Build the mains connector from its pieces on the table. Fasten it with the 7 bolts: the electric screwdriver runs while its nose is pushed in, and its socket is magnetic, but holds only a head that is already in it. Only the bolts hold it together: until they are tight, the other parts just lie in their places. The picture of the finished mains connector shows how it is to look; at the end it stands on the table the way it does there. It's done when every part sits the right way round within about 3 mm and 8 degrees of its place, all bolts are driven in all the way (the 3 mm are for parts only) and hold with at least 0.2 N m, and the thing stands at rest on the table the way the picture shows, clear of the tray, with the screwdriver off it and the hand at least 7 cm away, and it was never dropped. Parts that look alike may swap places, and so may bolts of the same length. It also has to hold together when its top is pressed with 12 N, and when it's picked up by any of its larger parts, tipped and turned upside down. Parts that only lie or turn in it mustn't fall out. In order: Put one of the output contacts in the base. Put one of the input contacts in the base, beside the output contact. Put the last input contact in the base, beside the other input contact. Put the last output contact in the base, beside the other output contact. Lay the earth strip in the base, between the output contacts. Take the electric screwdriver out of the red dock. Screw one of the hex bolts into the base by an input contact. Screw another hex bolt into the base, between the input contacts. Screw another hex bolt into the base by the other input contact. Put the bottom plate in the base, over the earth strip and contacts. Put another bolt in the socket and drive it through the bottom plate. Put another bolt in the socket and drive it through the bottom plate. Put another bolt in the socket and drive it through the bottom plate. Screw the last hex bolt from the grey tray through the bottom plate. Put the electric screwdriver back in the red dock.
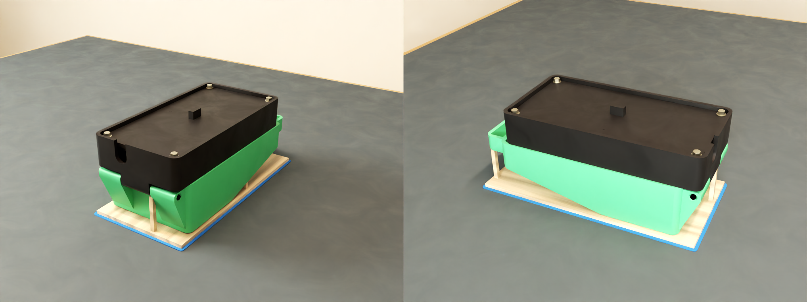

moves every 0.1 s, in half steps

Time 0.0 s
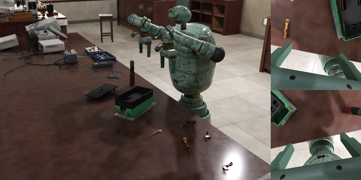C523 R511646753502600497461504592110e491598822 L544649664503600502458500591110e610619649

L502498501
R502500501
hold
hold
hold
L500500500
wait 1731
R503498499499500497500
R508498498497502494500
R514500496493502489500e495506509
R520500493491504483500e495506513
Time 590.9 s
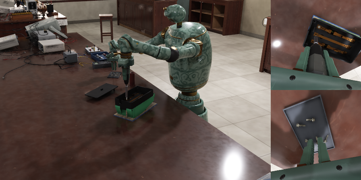C523 R449708855505600499404505527011e510673895 L484661660503600500542499591029e550627676

hold
hold
hold
hold
hold
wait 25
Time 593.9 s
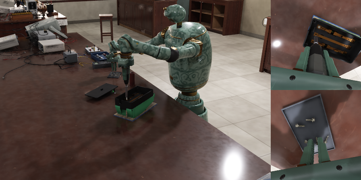C523 R449709855504600500404504527011e510673894 L484661660503600500542499591029e550627676

hold
hold
hold
hold
hold
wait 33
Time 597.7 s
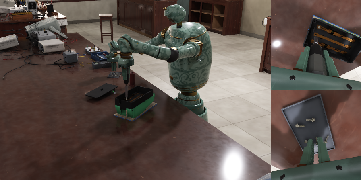C523 R449709855504600500404504527011e510673894 L484661660503600500542499591029e550627676

L502502504496500502500
L506512510492500507500
L513522514489500507500
L514526515488500509500
L511522513491500508500
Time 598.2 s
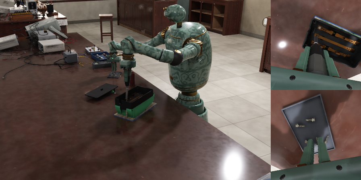C523 R449709855504600500404504527011e510673894 L485664662498600493542507591029e557631672

L507514508
L502504504
R500500500 L503500502
L500498500504500498500
L494496490508500493500
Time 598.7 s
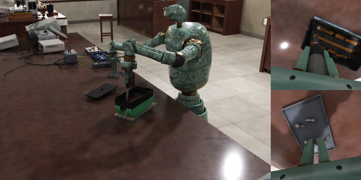C523 R449710855504600500404504527011e510673894 L486668663496600491542510590029e559633671

L490496485512500491500
L488498484512500491500
L493498489507500495500
hold
L498498499500500500500
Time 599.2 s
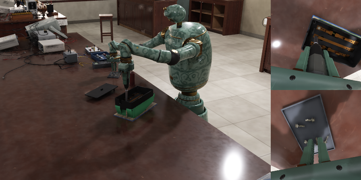C523 R449710855504600500404504527011e510673894 L484668660503600500542499591029e552631675

L500498500
hold
hold
hold
hold
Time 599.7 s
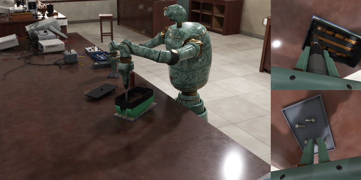C523 R449710855504600500404504527011e510674894 L484668660503600500542499591029e551631675

hold
hold
R502498501
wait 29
L502502501
L502508501
L502510501
L502510501
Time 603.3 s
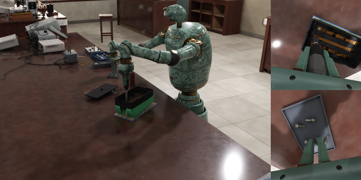C523 R449710855504600500404504527011e510673894 L484670660503600500542499591029e552632675

L502510501
L502510501
L500512500
L500510500
hold
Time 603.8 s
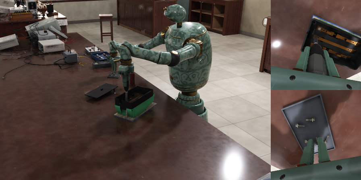C523 R449709855504600499404504527011e510673894 L484671660503600499542499591029e552633675

L502510501
hold
hold
L500510500
hold
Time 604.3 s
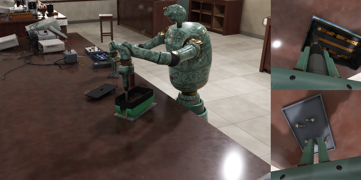C523 R449710855504600499404504527011e510673894 L484671660503600499542500591029e552633675

L500510500
hold
L502512501
hold
hold
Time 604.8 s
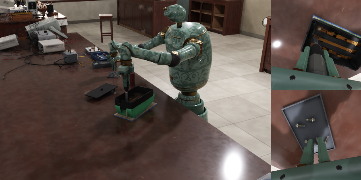C523 R449709855504600499404504527011e510673894 L484672660503600499542500591029e552633675

hold
L500512500
hold
hold
hold
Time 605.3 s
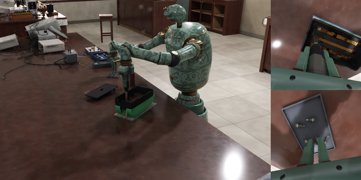C523 R449709855504600499404504527011e510673894 L484672660503600499542500591029e552634675

hold
hold
hold
R500500500500500500503
R500504500 L502510501
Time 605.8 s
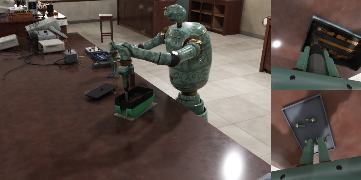C523 R449709855504600499404504527014e510673894 L484672660503600499542500591029e552634675

R498510499
R498516499 L500512500
R497522501
R498526499
R498524499
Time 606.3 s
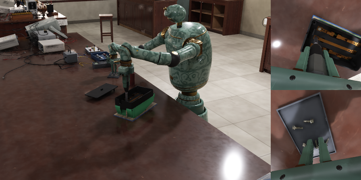C523 R449714855504600499404504527014e511676893 L484673660503600499542500591029e552634675

R500518500 L502512501
R501510498
R500506500
hold
hold
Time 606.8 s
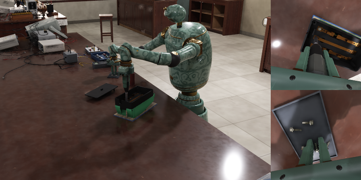C523 R449717855504600499404504527013e512677892 L484673660503600499541500591029e552634675

R500500500500500500486 L500512500
hold
hold
hold
hold
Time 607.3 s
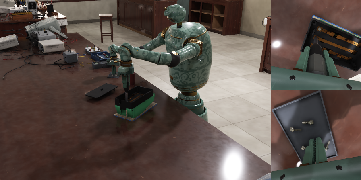C523 R449717856504600499404504527004e512677892 L484673660503600499542500591029e552634675

hold
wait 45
R499496497 L502510501
R499486497 L502504501
R500474500 L500490500
R502462501 L502470501
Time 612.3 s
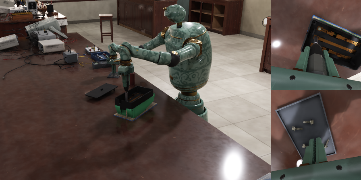C523 R449714855504600500404504527004e511676893 L484671660503600500542499591029e552633675

R500462500e491484504 L502446501
R501474503 L501420503
R501488503 L501422503
L502438501
L503460499
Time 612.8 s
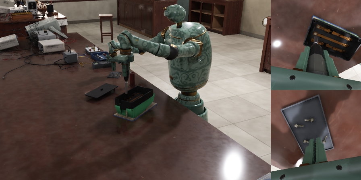C523 R448709855504600499404504527004e509673894 L484654660503600500542499591029e549623677

L503480499
L500492500
hold
hold
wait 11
B500505503
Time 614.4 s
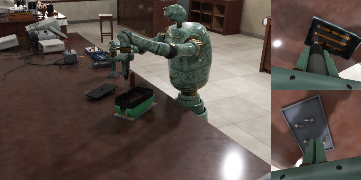C523 R448709855504600499404504527004e509673894 L484653660503600500542499591029e549622678

B499515510
B497528519
B495539526
B494547531
R503496499 B494550533
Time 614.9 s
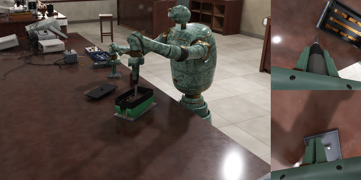C523 R451709828504600500402504520004e509673871 L501653636503600500535499594029e565622659

B495549533
B495544530
B496536524
B497524516
B499511507
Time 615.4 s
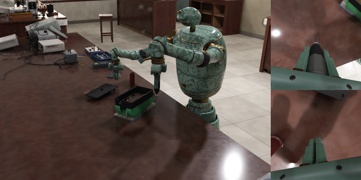C523 R458708793504600501401504510004e511673842 L527653607503600501526499597029e587622636

L498494508
hold
hold
hold
hold
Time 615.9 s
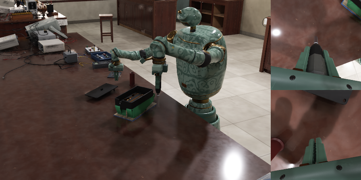C523 R458709792504600500401504510004e511673841 L527653606503600500525499597029e588622636

hold
hold
hold
hold
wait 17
R501498498500502500500 L501496503
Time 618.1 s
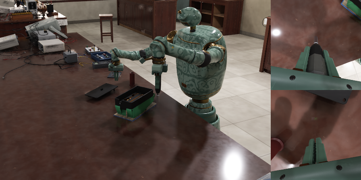C523 R458709793504600500401504510004e511673841 L527653607503600500525499597029e588622636

R505494487498510496500 L498496515501498503500
R510488471497522494500 L495494534504496505500
R519478446493538489500 L487490559508494509500
R525470424491554483500 L479486580512494511500
R528466410491564479500 L476486595515492513500
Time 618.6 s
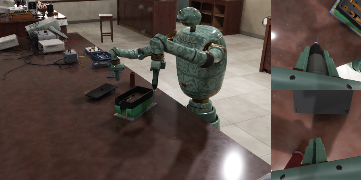C523 R462704780513599493411515542004e507669837 L523651621495600506521495598029e592622634

R529464408492566477500 L477488597514490515500
R530462407494566474500e477476452 L477488600514490515500
R530462407495566472500 L476486602517490514500
R530464407499566469500 L475486603517492514500
R528462410500566468500 L478486603517492514500
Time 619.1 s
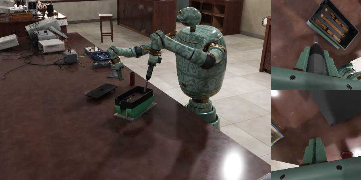C523 R469695756529593477459534585004e500661824 L516649649481596518514484598029e594624633

R529462408503564467500 L478484603517490514500
R529462408504562465500e490482446 L479482601517490514500
R529462408506562465500 L478482603518492513500
R529464408510560462500 L478484603518492513500
R529462408511558460500 L476482602517492514500
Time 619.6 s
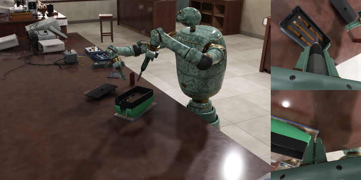C523 R477686732542583464524529593004e497654808 L509645676467590530507471595029e590626634

R529462408512558459500 L478484598517492514500e471516514
R527462412514554460500 L479492585516494512500
R523464419513548461500 L480498567513496510500
R518472436510536471500 L485504542
R512482459506524481500 L492506523503498502500
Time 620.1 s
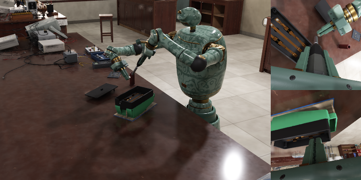C523 R483678713550573454564504577004e499648792 L504644693459584537506462592029e583629638

R506492481503512490500 L497502510
hold
R502498501
L502498501
hold
hold
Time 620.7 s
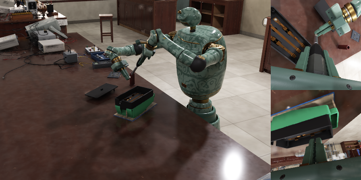C523 R484677711551572453568500573004e499647791 L503645694459583537506461592029e583630638

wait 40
L501500503502498501500
L497506505506488497500
L492512509511478493500
L491514511513476489500
L492514509510478490500
